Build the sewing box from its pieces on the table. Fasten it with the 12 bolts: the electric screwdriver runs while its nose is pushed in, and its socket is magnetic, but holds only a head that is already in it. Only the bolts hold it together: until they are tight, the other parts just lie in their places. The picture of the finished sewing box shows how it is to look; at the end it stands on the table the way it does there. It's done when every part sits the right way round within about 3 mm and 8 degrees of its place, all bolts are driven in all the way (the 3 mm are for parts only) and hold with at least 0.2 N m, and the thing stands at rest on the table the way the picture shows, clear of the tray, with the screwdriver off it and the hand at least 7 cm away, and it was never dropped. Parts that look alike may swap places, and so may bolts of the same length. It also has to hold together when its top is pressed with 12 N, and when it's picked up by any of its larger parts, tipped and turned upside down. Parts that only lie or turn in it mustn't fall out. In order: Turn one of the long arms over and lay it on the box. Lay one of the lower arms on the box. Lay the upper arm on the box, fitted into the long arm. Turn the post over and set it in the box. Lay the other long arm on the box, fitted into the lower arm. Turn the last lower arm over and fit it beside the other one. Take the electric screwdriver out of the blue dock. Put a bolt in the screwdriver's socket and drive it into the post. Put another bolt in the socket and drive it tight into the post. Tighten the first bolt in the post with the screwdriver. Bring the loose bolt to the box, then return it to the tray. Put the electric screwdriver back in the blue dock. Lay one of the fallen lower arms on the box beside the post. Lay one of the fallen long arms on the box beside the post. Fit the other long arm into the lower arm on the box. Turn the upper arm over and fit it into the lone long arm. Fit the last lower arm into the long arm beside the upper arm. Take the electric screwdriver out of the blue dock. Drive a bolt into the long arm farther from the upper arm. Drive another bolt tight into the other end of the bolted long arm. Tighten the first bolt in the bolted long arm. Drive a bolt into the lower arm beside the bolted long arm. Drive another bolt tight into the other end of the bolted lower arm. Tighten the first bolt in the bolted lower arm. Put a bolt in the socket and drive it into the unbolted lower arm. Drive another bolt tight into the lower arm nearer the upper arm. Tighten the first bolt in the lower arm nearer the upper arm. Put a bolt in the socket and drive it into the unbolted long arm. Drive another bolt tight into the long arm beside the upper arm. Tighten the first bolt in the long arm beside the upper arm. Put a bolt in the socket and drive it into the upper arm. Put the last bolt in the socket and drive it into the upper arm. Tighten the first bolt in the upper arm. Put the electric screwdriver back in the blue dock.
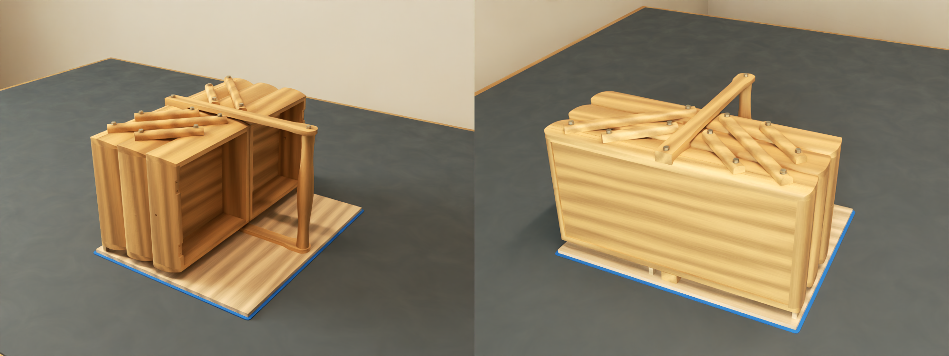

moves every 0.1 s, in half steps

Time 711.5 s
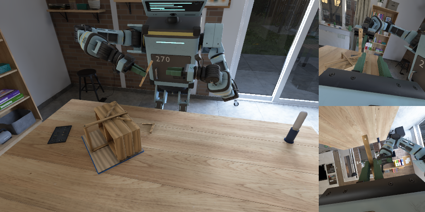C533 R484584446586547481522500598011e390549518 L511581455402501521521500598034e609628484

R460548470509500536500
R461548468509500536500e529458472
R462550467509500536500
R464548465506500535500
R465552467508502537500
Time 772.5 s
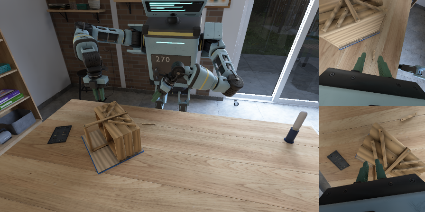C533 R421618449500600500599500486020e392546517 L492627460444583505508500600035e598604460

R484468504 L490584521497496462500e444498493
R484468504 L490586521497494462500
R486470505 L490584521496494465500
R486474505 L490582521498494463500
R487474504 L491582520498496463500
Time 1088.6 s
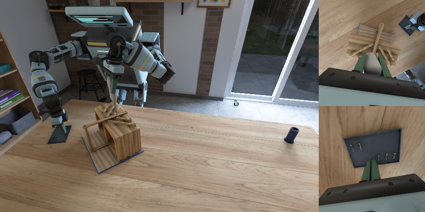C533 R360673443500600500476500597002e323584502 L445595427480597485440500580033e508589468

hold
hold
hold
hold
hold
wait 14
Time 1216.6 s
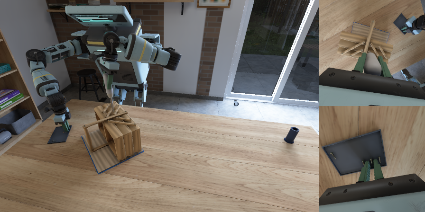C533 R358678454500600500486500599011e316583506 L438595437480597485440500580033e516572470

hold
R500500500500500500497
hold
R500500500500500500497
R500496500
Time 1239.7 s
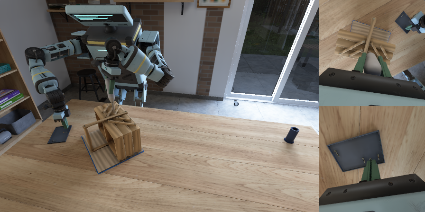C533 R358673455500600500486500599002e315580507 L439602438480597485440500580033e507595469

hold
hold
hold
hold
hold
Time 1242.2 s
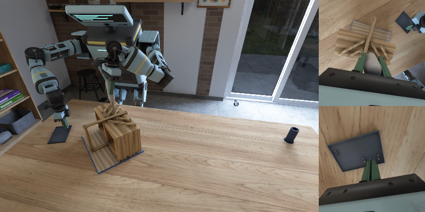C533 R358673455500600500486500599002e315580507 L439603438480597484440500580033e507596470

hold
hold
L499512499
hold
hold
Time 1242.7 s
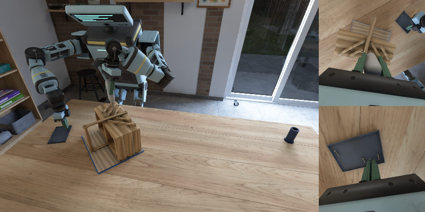C533 R358673455500600500486500599002e315580507 L439603438480597485440500580033e507596470

hold
hold
hold
hold
hold
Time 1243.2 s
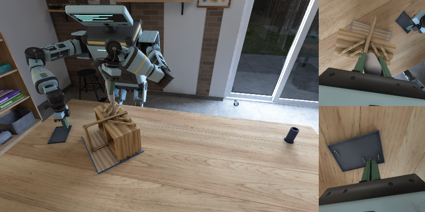C533 R358673455500600500486500599002e315580507 L439603438480597485440500580033e507596470

hold
hold
hold
hold
Le494518503
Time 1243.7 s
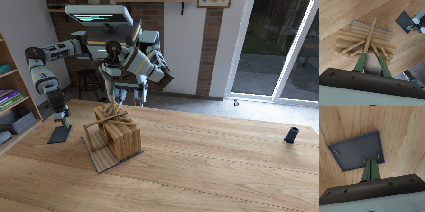C533 R358673455500600500486500599002e315580507 L439603438480597485440500580033e507596470

hold
hold
L500510500
L500502500
L500494500e503488497
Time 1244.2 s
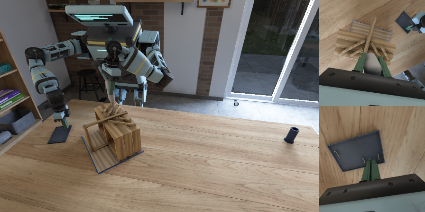C533 R358673455500600500486500599002e315580507 L439602438480597485440500580033e506597470

L500490500
L500490500e509480497
L500486500
Le510480499
hold
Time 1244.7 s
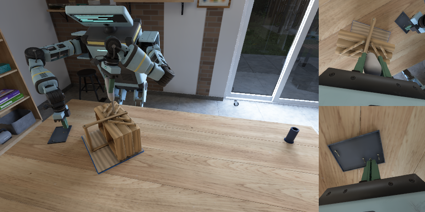C533 R358673455500600500486500599002e315580507 L439600438480597485440500580033e508593469

hold
hold
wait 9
L501492501
L501484501e504480499
L500474503e510466499
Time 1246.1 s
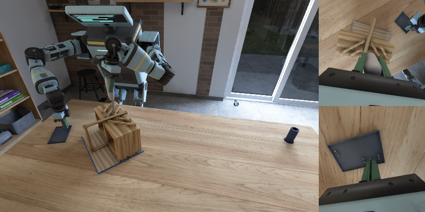C533 R358673455500600500486500599002e315580507 L439599438480597485440500580033e508591469

L500468506e511458497
L504472518e517462500
L504478535e523466503
L506486552e532466508
L507496562e538466511
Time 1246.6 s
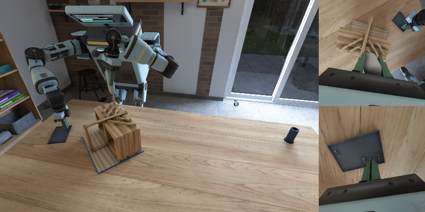C533 R358673455500600500486500599002e315580507 L439593445480597485440500580033e514581470

L506502552e534468512
L502508537e524474510
L501508518e518482507
L501508507
Le506494503
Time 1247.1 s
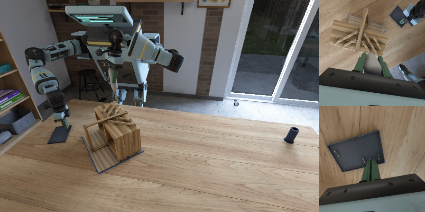C533 R358673455500600500486500599002e315580507 L440595454480597485440500580033e520575472

hold
hold
hold
hold
L500498500
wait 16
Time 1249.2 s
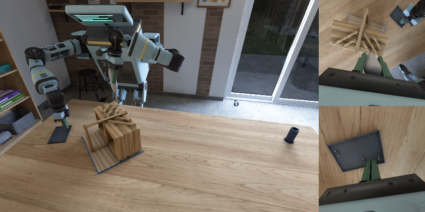C533 R358673455500600500486500599002e315580507 L440595454480597485440500580033e520574472

L503504500
L507514504
L507518504
L503518503
L500514500
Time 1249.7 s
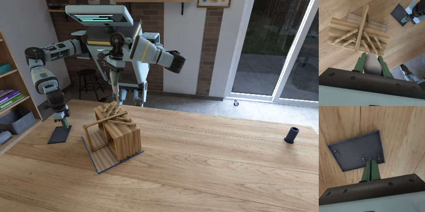C533 R358673455500600500486500599002e315580507 L441600454480597485440500580033e522577473

L500512500
L500510500
L500508500
L500510500
L500512500
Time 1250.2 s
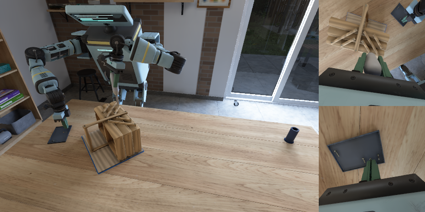C533 R358673455500600500486500599002e315580507 L441601454480597485440500580033e522578473

L500512500
L501512499
L501512496
L501514496
hold
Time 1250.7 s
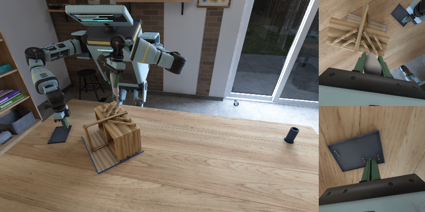C533 R358673455500600500486500599002e315580507 L441601454479596484440500580033e523578473

hold
hold
hold
L497516497
hold
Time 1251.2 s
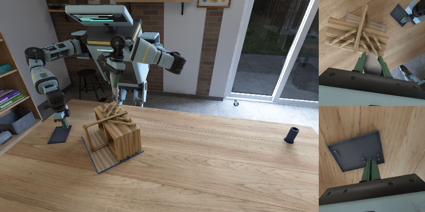C533 R358673455500600500486500599002e315580507 L441601455478597486440498580033e523578473

hold
hold
hold
L499518501
hold
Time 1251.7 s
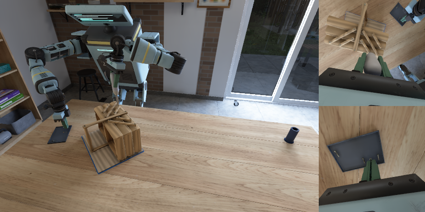C533 R358673455500600500486500599002e315580507 L441601455479597486440498580033e523578473

hold
L499518493
hold
hold
L504520499
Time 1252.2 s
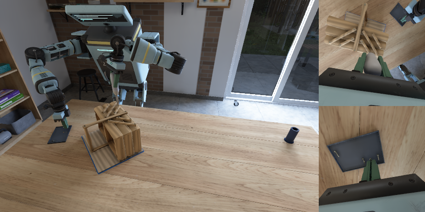C533 R358673455500600500486500599002e315580507 L441601455479597486440499580033e523579473

hold
hold
hold
hold
hold
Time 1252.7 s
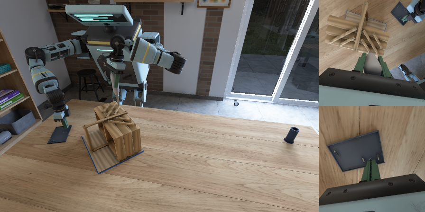C533 R358673455500600499486500599002e315580507 L442602455481597485439500580033e523578473

hold
hold
hold
hold
L504520493
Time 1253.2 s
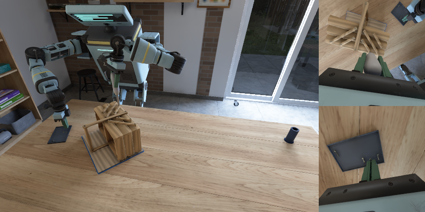C533 R358673455500600499486500599002e315580507 L442602454481597485440500580033e523578473

L497520494
hold
hold
hold
hold
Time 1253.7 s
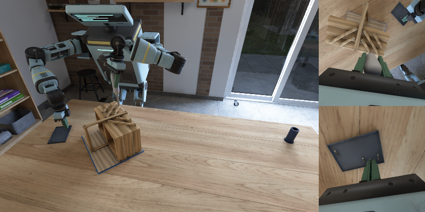C533 R358673455500600499486500599002e315580507 L442602454480597485439500580033e523578473

hold
hold
hold
hold
hold
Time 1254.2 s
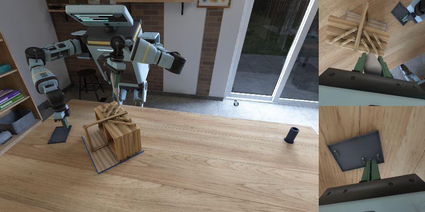C533 R358673455500600499486500599002e315580507 L442602454480597485439500580033e523578473

hold
hold
hold
hold
hold
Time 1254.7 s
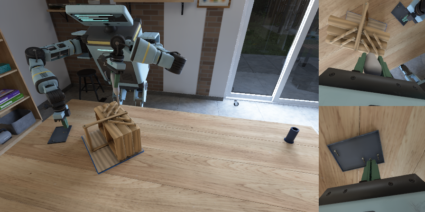C533 R358673455500600499486500599002e315580507 L442602454481597485439501580033e523578473

hold
hold
hold
hold
hold
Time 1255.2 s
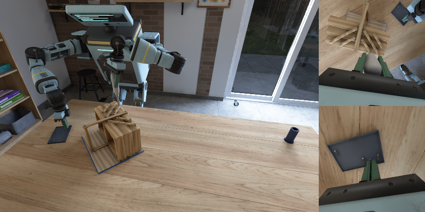C533 R358673455500600499486500599002e315580507 L442602454480597485440500580033e523578473

hold
hold
hold
hold
hold
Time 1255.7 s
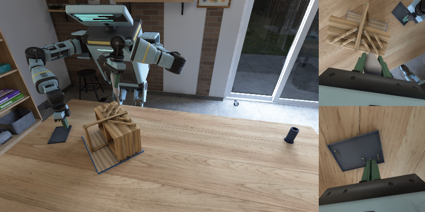C533 R358673455500600499486500599002e315580507 L442602454481597484439501580033e523578473

hold
hold
hold
hold
hold
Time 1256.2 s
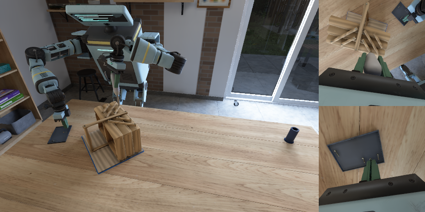C533 R358673455500600500486500599002e315580507 L442602454481597484439501580033e523578473

hold
hold
hold
hold
hold
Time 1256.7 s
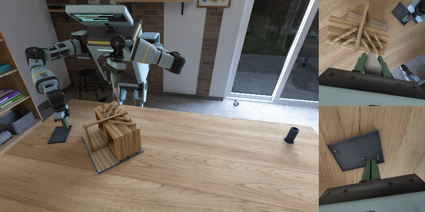C533 R358673455500600499486500599002e315580507 L442602454481597484439501580033e523578473

hold
hold
hold
hold
hold
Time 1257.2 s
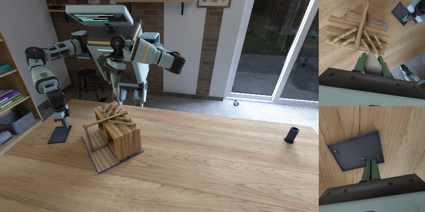C533 R358673455500600499486500599002e315580507 L442602454480597484439501580033e523578473

hold
hold
hold
hold
hold
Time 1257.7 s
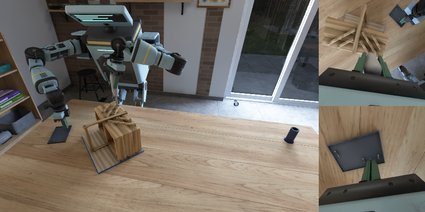C533 R358673455500600500486500599002e315580507 L440603454476596486440497580033e524580474

hold
hold
hold
hold
hold
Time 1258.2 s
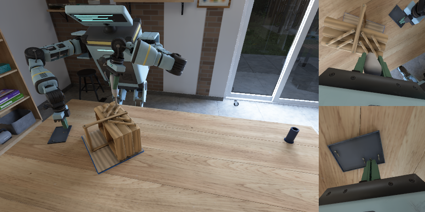C533 R358673455500600500486500599002e315580507 L440604454475596486440497580033e524580474

hold
L511498497
L511488497
L513480499
L511478500
L509482497
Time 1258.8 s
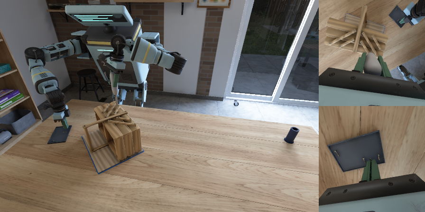C533 R358673455500600500486500599002e315580507 L441600454478596485440499580033e523579474

L507486499
L500490500
hold
hold
hold
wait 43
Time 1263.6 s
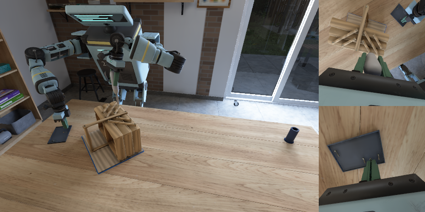C533 R358673455500600500486500599002e315580507 L441599454480597485440500580033e522577473

L499494501
L497490500
L496486499501500499500
L496484499
L496484499501500499500e494482497
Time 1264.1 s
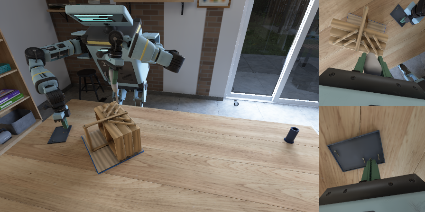C533 R358673455500600500486500599002e315580507 L440596454481597486440500580033e520576472

L497486500501500499500
L497490500e499486501
hold
hold
hold
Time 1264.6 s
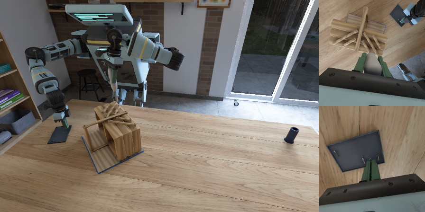C533 R358673455500600500486500599002e316580507 L440595454481597487440499580033e520573472

hold
hold
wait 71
L503500500
L507510502
L508518503
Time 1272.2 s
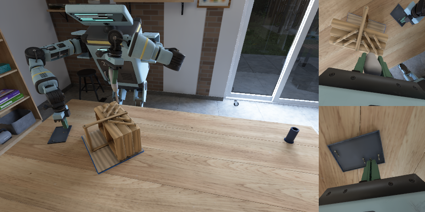C533 R358673455500600500486500599002e316580507 L441597454481597486440499580033e521574473

L506518503
L501514501
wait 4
L500498500
hold
hold
hold
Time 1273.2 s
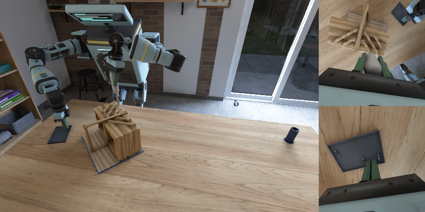C533 R358673455500600500486500599002e316580507 L441599454481597486440499580033e522575473

L500502500
L497504500
L499506501
L500506500
L500506500
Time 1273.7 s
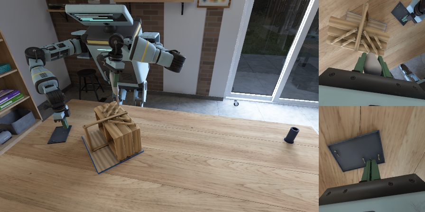C533 R358673455500600500486500599002e316580507 L441601454481597486440499580033e522576473

L501506501
L501508501
L500510500
L500510500
L500510500
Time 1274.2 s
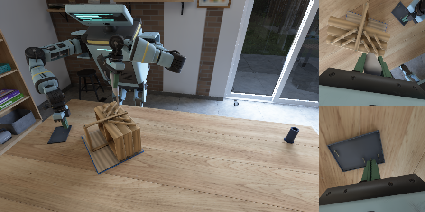C533 R358673455500600500486500599002e316580507 L441601454481597486440500580033e522576473

hold
L500508500
hold
hold
hold
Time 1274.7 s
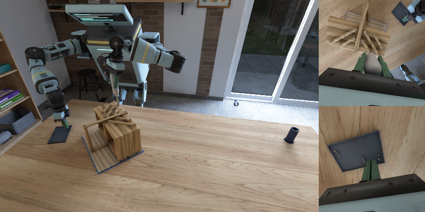C533 R358673455500600500486500599002e316580507 L441602454481597486440499580033e522577473

hold
hold
hold
hold
hold
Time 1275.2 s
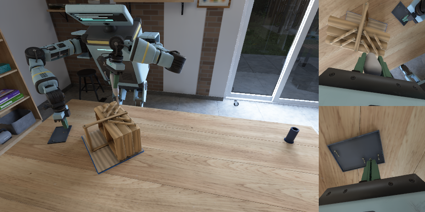C533 R358673455500600500486500599002e316580507 L441602454481597486440499580033e522577473

hold
hold
hold
L500506500
hold
